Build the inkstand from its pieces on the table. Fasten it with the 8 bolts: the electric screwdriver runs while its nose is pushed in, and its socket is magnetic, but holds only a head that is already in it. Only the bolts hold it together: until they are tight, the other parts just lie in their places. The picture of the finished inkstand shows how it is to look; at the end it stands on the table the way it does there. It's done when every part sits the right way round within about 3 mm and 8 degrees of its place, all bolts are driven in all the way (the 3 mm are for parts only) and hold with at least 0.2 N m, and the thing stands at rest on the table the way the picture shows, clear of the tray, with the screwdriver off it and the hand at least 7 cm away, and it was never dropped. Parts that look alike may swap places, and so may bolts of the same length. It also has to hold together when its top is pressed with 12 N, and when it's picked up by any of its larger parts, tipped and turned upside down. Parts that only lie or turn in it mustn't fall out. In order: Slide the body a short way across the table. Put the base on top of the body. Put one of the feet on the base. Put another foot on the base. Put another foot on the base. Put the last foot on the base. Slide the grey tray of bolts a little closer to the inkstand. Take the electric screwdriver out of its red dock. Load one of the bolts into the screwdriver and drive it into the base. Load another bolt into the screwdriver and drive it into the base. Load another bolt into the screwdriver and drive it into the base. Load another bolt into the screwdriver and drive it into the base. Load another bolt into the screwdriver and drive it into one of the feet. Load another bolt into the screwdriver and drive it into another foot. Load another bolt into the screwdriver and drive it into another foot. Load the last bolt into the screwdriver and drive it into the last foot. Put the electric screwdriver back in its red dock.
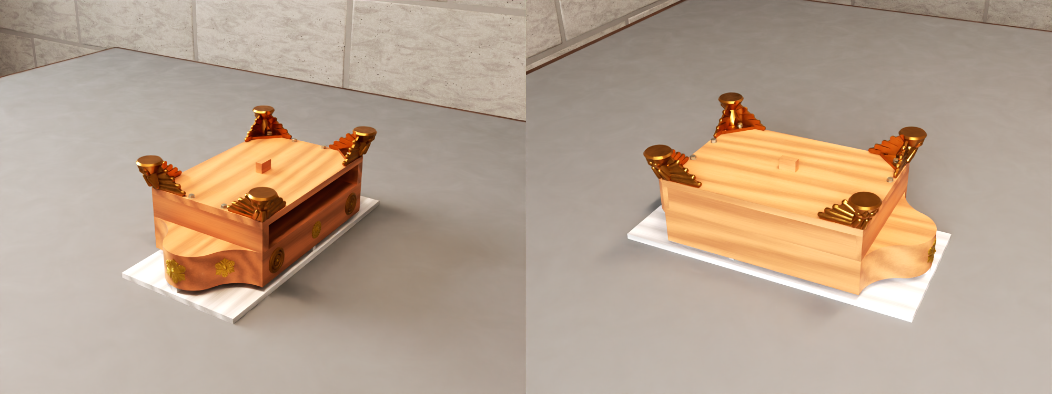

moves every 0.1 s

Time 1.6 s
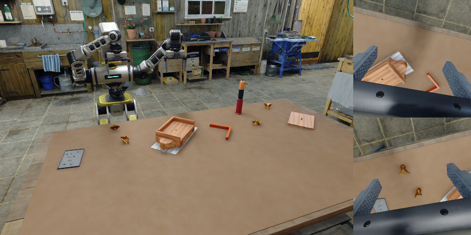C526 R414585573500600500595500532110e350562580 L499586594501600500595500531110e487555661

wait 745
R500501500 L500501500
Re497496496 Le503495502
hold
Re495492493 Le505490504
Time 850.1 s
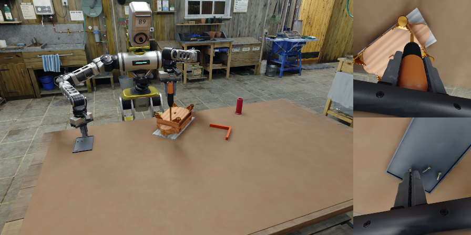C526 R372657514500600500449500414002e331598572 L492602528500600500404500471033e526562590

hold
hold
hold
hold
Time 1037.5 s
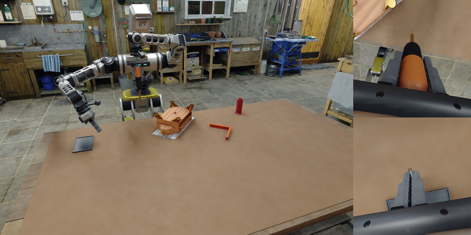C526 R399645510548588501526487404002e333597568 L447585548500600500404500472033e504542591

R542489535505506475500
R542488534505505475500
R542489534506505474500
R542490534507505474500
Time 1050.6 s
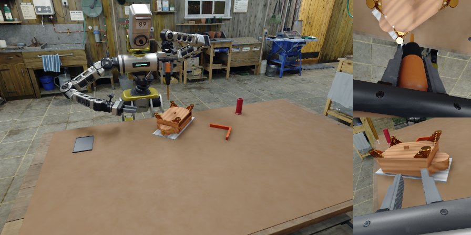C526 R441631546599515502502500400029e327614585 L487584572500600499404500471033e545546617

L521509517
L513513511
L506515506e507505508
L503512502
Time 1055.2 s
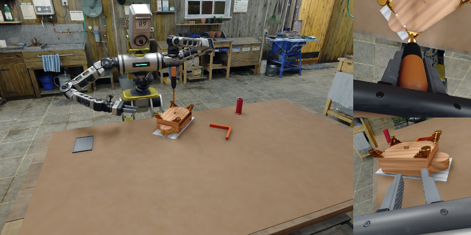C526 R441631546599515502502500400029e327614585 L496592579500600500404500472033e551551623

hold
hold
hold
hold
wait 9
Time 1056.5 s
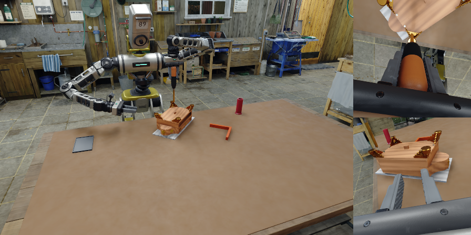C526 R441631546599515502502500400029e327614585 L496592579500600500404500472033e551551623

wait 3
L500500501
L499501501
L499503501
L500505501
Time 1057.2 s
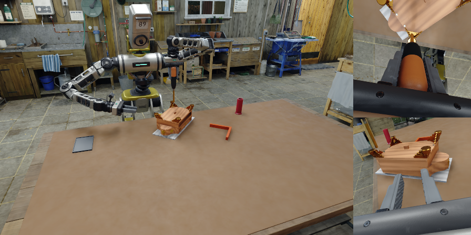C526 R441631546599515502502500400029e327614585 L495593579500600500404500472033e551551623

L500506501
L500506501
L500505501
L500504501
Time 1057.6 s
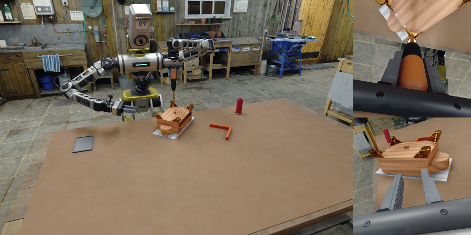C526 R441631546599515502502500400029e327614585 L495596579500600500404500472033e552552624

L500503501
L500502501
L500503501
L499504501
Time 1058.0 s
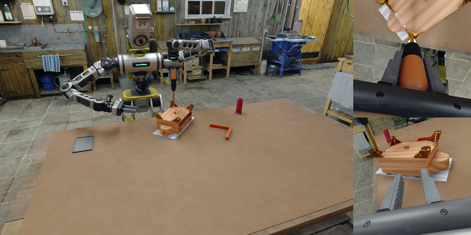C526 R441631546599515502502500400029e327613585 L495597580500600499404500471033e552553624

L498504500
L498504499
L499504499
L501504499
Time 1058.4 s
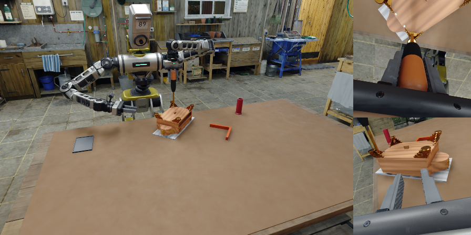C526 R441631546599515502502500400029e327614585 L495598580501600500404500471033e552553623

hold
L501498501
L500498501
L499498501
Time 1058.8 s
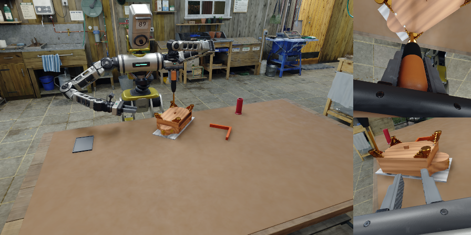C526 R441631546599515502502500400029e327614585 L495599580500600500404500472033e552553624

hold
hold
hold
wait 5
L500502500
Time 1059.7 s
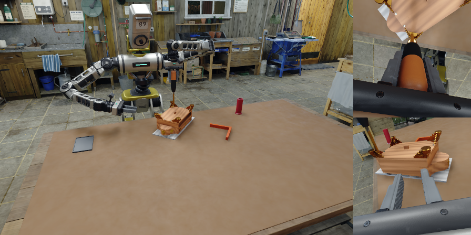C526 R441631546599515502502500400029e327614585 L495599580500600500404500472033e552553623

L500504500
L500507500
L500508500
hold
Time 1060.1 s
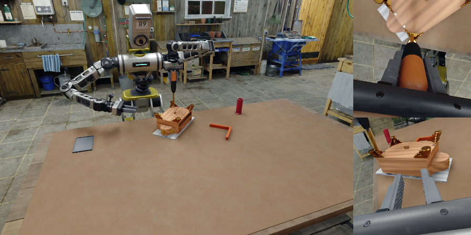C526 R441631546599515502502500400029e327613585 L495600580500600499404500472033e552554623

L500505500
L500506500
hold
hold
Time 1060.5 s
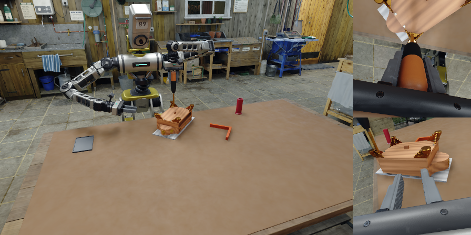C526 R440631546599515502502500400029e327614585 L495600580500600499404500472033e552554623

hold
L500506499
hold
L500506500
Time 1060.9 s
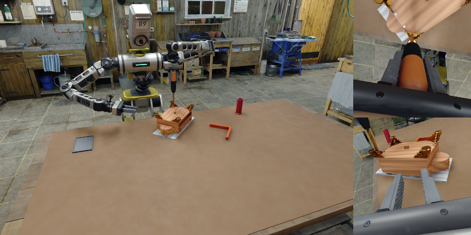C526 R441631546599515502502500400029e327614585 L495600580501600500404500471033e552554623

hold
L500506500
hold
hold
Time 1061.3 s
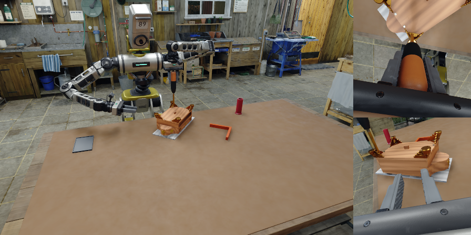C526 R441631546599515502502500400029e327614585 L495600580501600500404500471033e552554623

L500506500
hold
L500506500
hold
